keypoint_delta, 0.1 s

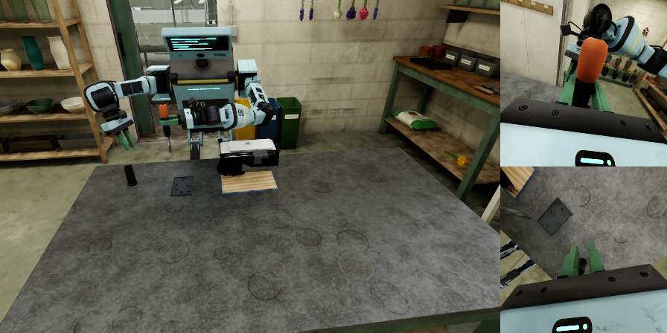R -498 576 1058, 31 94 -13, -41 1 -91, 19. L -365 496 1127, -96 0 -28, -28 -1 96, 29. Base. Camera 1593, 0 54 84, 100 0 0

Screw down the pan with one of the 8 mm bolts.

R535531500481506500486505511 L535484502507500480490500534 B500500500
